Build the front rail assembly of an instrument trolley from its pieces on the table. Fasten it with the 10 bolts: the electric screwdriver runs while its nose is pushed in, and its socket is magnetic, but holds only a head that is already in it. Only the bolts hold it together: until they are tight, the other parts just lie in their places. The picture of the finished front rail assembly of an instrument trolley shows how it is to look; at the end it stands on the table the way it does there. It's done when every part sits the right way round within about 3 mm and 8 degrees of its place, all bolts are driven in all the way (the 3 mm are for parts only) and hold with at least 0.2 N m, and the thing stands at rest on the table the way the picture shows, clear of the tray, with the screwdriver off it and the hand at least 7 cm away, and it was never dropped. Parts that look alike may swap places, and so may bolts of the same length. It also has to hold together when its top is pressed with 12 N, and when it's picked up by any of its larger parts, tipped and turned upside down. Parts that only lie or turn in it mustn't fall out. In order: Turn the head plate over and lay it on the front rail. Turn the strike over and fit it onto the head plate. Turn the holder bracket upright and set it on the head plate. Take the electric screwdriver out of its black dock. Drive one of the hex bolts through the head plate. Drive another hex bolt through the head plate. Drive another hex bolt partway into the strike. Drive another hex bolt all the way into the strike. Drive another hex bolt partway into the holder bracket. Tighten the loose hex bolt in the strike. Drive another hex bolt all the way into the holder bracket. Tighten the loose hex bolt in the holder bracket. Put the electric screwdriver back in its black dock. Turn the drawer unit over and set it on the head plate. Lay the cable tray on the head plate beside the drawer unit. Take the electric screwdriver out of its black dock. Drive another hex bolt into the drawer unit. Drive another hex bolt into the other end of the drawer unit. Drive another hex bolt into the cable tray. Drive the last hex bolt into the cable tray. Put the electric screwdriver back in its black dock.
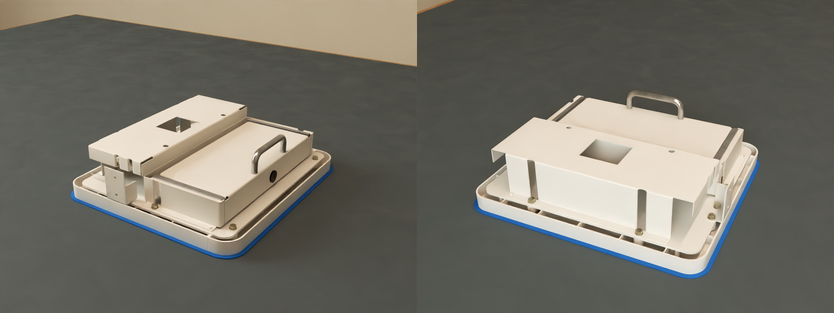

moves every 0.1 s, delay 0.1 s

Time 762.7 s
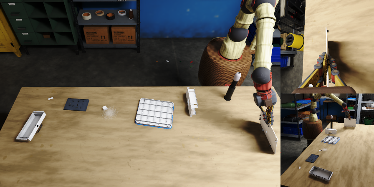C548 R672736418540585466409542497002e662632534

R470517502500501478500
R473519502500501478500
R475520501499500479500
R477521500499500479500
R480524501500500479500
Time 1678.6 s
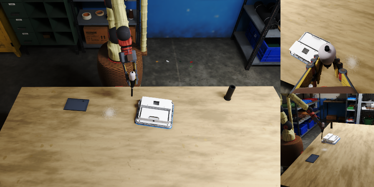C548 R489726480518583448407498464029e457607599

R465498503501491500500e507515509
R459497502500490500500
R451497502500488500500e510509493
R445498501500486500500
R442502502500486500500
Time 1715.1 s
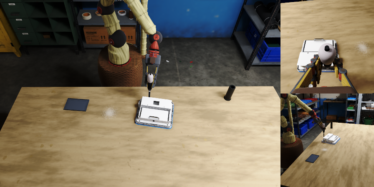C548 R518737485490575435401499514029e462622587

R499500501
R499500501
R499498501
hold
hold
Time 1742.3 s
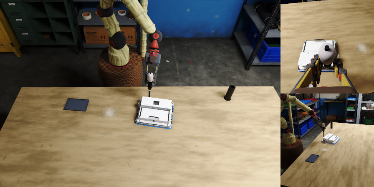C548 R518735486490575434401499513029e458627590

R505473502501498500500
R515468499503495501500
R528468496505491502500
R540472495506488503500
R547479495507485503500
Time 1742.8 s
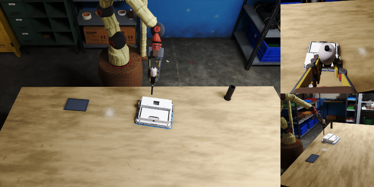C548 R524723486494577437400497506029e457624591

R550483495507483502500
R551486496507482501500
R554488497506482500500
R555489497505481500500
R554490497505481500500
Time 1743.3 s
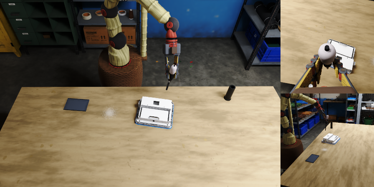C548 R551715484507585448403493476029e469622581

R553490499505481499500
R553492501504480499500
R554493503503479498500
R554494503502480497500
R554494504502480497500
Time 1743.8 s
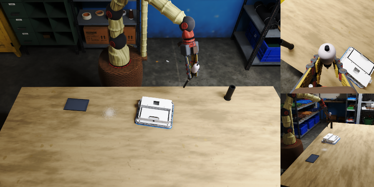C548 R580712484522590461418496443029e483624571

R553495505502479497500
R553494506501479496500
R553493506500480495500
R552491507499480494500
R549491508499480493500
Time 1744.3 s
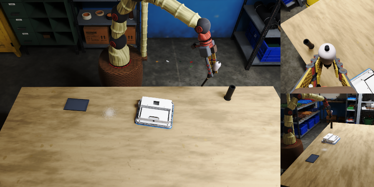C548 R609710486538589476444501417029e498629562

R547491509499480493500
R546489510498480493500
R545489510497480492500
R544488509496481491500
R540490508496482491500
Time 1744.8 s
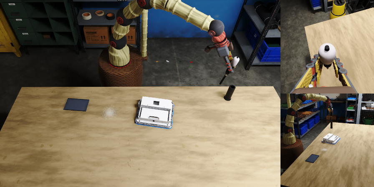C548 R635706491554584491478503402029e511637555

R535493507496484492500
R525501506497489494500
R511510505498495496500
R501512504499498498500
R497504502
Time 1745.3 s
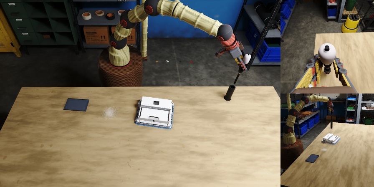C548 R651708495564577500502499400029e518643551

hold
hold
R499499501
hold
hold
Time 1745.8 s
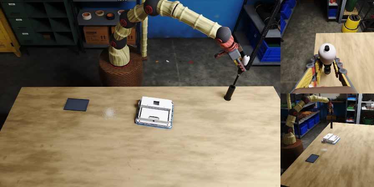C548 R651709495564577500503499400029e519644551

hold
hold
R499497501
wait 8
R498501501
R497508502
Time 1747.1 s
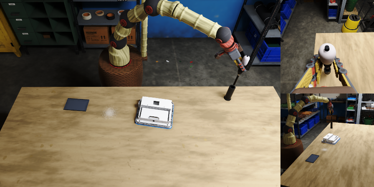C548 R651709495564577500502499400029e519644551

R497517502
R497524501
R498528501
R499529501
R499528502
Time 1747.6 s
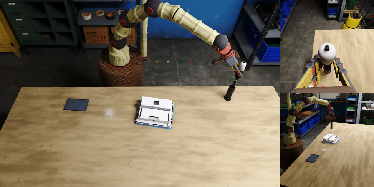C548 R651722495564577501503499400029e519645550

R498529502
R498527501
R498521501
R499513502
R499504502
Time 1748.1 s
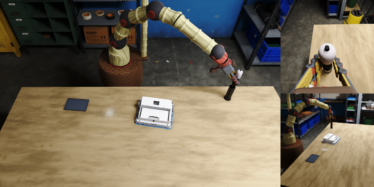C548 R651737495564577501503499400029e522649549

hold
R498497501
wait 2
R498499501
R498502501
R498503501
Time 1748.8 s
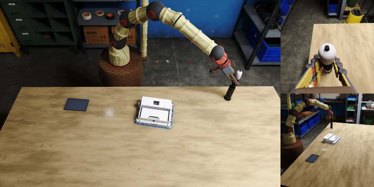C548 R651738495564577501503499400029e522650549

R499503501
R499502501
R499503501
R499503502
R499497501
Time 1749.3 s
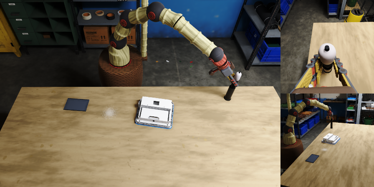C548 R651741495564577501503499400029e523651548

hold
hold
hold
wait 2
R499497501500500500518
hold
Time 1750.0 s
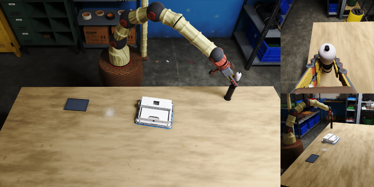C548 R651741495564577501503499400029e523651548

R499498501
hold
hold
hold
hold
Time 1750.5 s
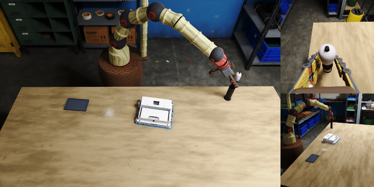C548 R651741495564577501503499400048e523651548

hold
hold
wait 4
R499497501500500499503
R495492502
R489484502500500500509
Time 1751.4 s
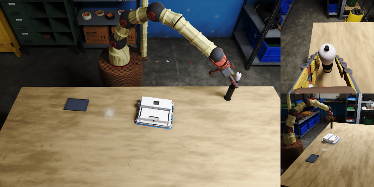C548 R651741495564577501503499400048e523651548

R483476501
R480472500500500500511
R482473500
R488475501500500500516
R494479502
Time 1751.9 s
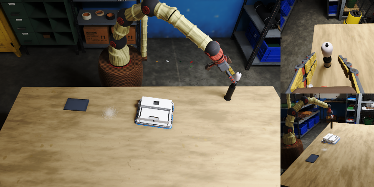C548 R642727495564577501502499400073e514643551

R497481502500500501518
R498481501
R499482501
R498488501
R499494501
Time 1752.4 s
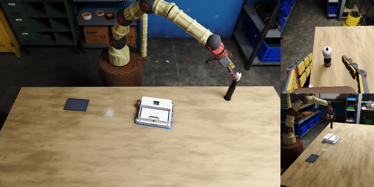C548 R641719495564577500502499400091e513641552

R499497501
hold
hold
hold
hold
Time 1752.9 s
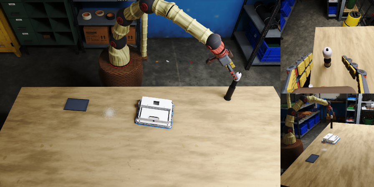C548 R641719495564577501502499400091e513641552

hold
hold
hold
hold
hold
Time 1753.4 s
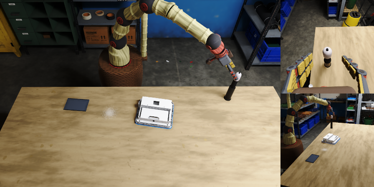C548 R641719495564577501502499400091e513641552

done
